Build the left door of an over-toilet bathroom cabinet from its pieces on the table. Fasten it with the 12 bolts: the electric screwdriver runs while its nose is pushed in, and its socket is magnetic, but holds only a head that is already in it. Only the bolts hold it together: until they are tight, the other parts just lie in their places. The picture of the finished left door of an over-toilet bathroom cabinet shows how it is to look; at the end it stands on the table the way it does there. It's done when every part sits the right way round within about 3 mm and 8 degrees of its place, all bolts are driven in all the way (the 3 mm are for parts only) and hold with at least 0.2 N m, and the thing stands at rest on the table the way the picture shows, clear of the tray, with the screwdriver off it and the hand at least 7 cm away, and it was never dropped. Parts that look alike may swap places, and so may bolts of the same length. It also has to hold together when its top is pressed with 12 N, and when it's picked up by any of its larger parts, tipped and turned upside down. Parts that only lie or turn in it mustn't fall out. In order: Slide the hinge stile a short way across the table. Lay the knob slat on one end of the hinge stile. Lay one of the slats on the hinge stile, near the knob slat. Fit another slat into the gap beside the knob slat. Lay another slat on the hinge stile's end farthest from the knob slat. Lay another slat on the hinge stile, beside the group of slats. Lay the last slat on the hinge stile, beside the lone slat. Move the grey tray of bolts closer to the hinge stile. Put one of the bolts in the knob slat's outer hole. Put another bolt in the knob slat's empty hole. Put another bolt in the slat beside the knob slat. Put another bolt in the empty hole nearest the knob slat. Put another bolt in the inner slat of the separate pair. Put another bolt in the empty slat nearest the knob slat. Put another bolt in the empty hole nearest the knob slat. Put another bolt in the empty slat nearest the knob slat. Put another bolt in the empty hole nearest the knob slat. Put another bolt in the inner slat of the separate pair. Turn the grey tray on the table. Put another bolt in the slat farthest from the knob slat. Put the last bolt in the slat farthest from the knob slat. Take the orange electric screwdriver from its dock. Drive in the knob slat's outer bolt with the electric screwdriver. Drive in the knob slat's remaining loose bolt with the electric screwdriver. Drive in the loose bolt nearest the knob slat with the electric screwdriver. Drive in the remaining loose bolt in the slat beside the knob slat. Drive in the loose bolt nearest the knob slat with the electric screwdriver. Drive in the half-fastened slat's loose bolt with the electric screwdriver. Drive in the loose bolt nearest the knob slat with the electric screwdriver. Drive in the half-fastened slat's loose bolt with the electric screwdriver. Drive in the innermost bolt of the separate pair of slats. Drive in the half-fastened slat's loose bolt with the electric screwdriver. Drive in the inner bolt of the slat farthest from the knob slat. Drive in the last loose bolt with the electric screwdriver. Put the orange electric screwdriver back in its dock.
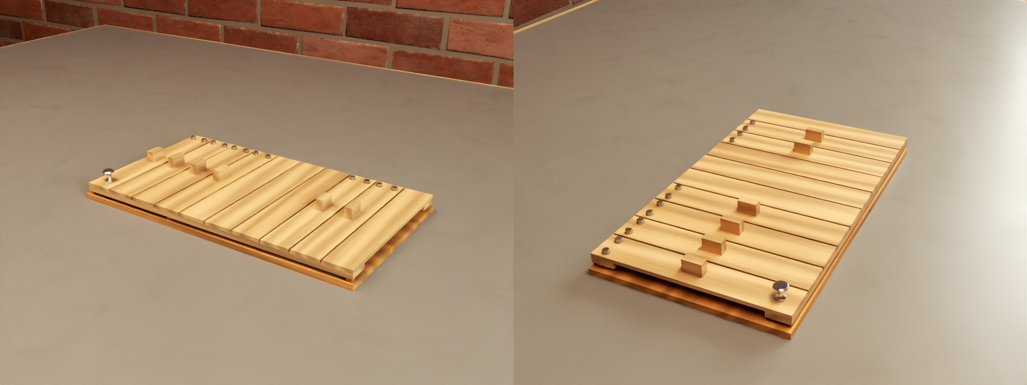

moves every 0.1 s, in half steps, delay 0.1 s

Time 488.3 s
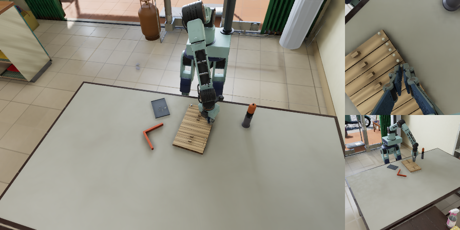C553 R540746423513598515576500435006e517611468

R502506500
R500506500e495506497
hold
hold
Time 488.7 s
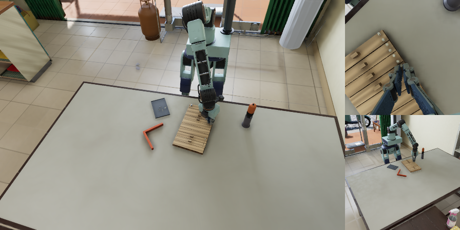C553 R540747424513598515576500435006e517611468

hold
hold
hold
R502500500500500500505
hold
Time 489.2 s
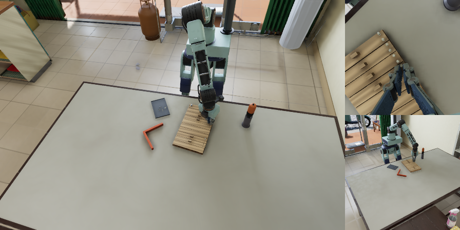C553 R540747424513598515576500435006e517611468

hold
hold
hold
hold
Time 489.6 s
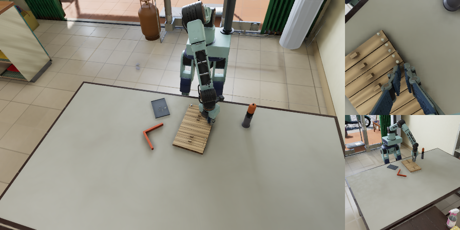C553 R540747424513598515576500435012e517611468

hold
hold
hold
hold
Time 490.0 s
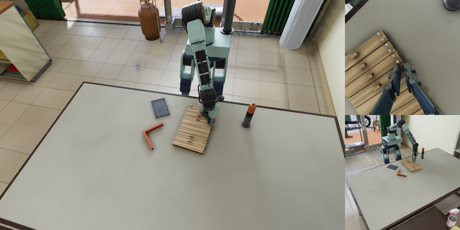C553 R540747424513598515576500435012e517611468

hold
hold
hold
hold
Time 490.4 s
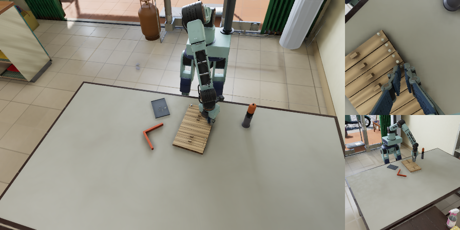C553 R540747424513598515576500435012e517611468

hold
hold
hold
hold
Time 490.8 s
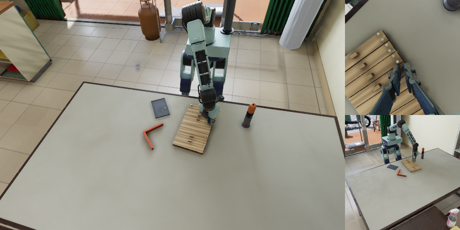C553 R540747424513598515576500435012e517611468

hold
hold
hold
R500498500
R500492502
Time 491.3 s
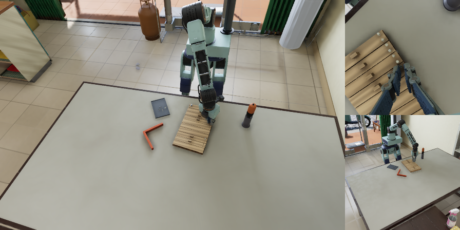C553 R540747424513598515576500435012e517611468

R497482503500502502500
R491474504499506502500
R480472511497514503500
R467472516493524506500
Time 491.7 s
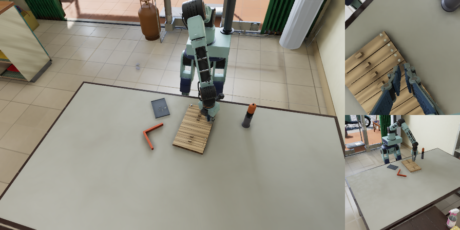C553 R538742425512598513572500431012e517606471

R453478519492532508503
R444486523491542512500
R435494529493548514500
R430496533493550516496
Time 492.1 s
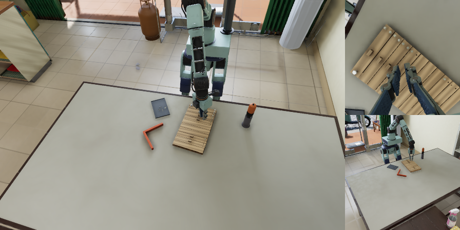C553 R528739429507600504552500415014e518599476

R427498531494550518500
R429498531494550520500
R429498531496552519500
R431496530498550519500
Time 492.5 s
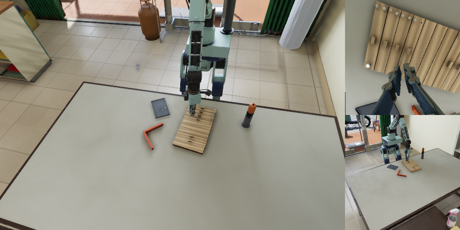C553 R512738435495600499515500401010e523593480

R433494530501550520500e536500496
R435496529503550520500
R433498528505550519500
R430500527506552519500
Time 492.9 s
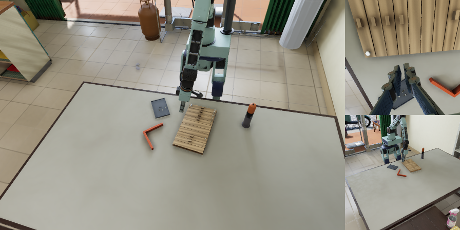C553 R497738442482598504477500403010e529592479

R432500526508552519500
R432502526510552518500
R436502523512550518500
R435502521512550516500
